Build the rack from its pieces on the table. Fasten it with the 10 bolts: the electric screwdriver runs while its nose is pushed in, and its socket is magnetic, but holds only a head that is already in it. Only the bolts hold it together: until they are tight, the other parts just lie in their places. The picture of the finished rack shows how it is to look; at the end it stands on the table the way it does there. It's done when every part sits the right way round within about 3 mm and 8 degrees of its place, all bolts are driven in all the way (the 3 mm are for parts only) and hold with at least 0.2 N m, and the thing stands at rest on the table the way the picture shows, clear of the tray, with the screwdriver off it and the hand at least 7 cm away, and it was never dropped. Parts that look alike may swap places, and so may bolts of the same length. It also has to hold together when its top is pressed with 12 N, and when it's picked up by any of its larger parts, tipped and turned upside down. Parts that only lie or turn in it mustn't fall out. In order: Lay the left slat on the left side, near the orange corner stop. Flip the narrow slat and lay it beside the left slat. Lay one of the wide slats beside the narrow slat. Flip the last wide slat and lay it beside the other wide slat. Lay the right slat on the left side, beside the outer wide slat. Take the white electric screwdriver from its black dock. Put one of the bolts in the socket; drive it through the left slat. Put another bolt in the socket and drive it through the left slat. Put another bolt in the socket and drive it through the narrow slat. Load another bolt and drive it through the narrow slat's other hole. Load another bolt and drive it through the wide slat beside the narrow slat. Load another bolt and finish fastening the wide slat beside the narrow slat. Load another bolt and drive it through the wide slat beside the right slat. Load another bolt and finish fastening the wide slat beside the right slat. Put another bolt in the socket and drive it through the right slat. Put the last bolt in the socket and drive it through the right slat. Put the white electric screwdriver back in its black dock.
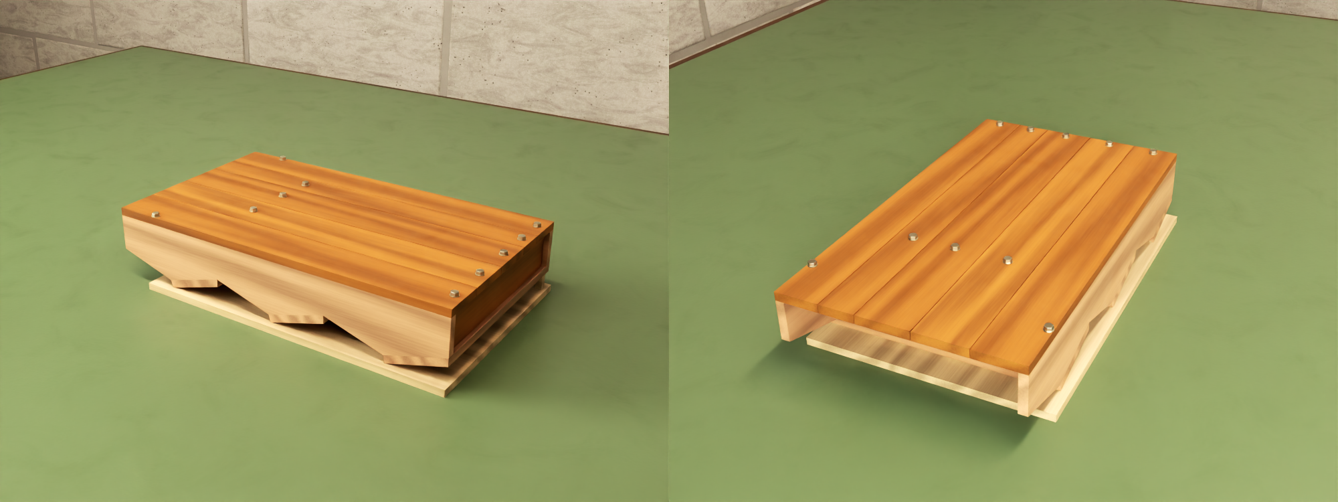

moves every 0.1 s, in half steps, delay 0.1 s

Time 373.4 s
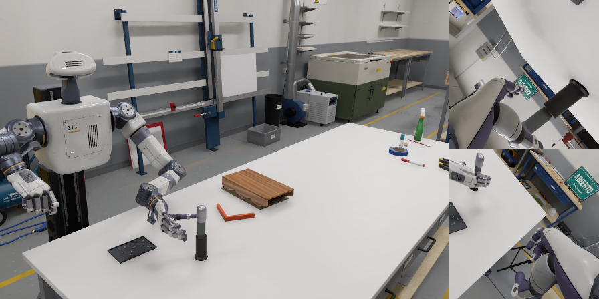C518 R370634500500600500591500458031t516516607i516579608m506544574r490540566l479539560e282633522 L473667540597510476525485596096t515512623i521396625m504394625r487393621l472396602e449666654

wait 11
L506500500
L518500503
L533500505e517488510
L545500504
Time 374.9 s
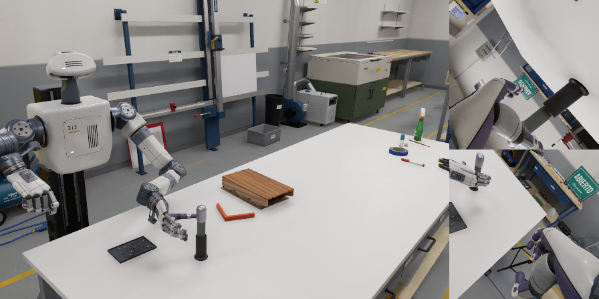C518 R370634500500600500591500458031t516516607i516579608m506544574r490540566l479539560e282633522 L474667541597510476525485596096t515512623i521396625m504394625r487393621l472396602e449665654

L552500501
L556502500
L556500498
L553500497
